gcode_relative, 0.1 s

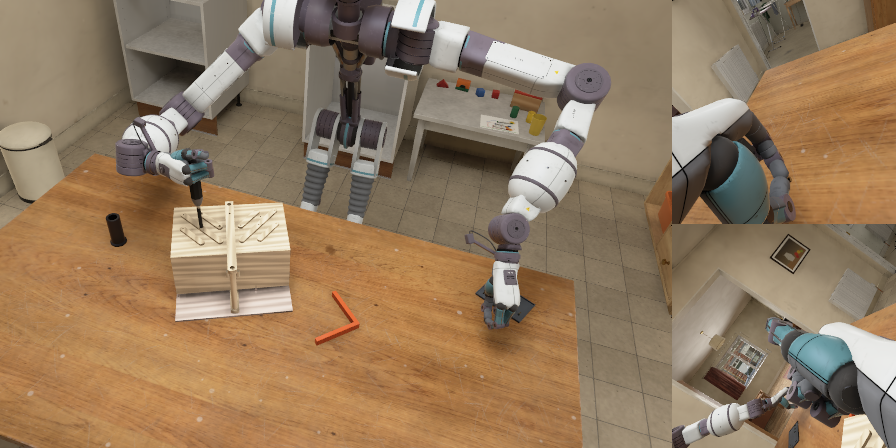R 587 -161 365, -58 82 3, 82 58 4, 0, tips 84 117 98, 32 46 78, 7 44 70. L 607 594 81, 16 -6 -98, -90 -41 -12, 0, tips 24 -49 133, 28 -65 135, 9 -55 82. Base. Camera 1587 381 1150, -74 -17 -65, -29 95 8

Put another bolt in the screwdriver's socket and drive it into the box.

T2 G91 G1 X13.6 Y-17.8 Z3.7 A-0.4 B-0.1 C-1.3 S0.1
